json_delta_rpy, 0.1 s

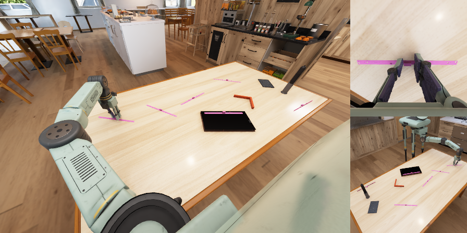R 903 28 27, -1 0 -100, -63 -78 1, 27. Base. Head -30 45. Camera 226 -41 575, 61 -35 -71, -50 -87 0

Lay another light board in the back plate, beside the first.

{"arm": {"position": {"x": 0.4, "y": -0.1, "z": -1.3}}}
